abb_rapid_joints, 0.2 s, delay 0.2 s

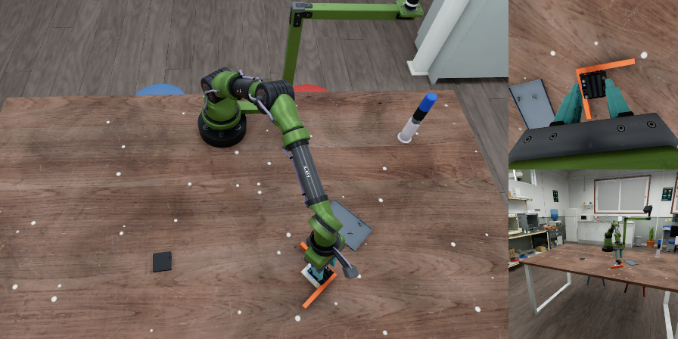R joints -36 50 -19 63 -139 -67 -8, 534 270 99, 17 15 -97, 65 -76 0, 40. Camera 773 56 1013, -51 4 -86, 4 100 2
MoveAbsJ [-35.7,50.1,-19.5,62.8,-139.3,-67.2,-8.0], vmax, fine, tool0;
g_MoveTo 40.3;

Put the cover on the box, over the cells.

MoveAbsJ [-35.7,49.6,-19.6,62.0,-139.1,-68.7,-7.2], vmax, fine, tool0;
g_MoveTo 70.3;
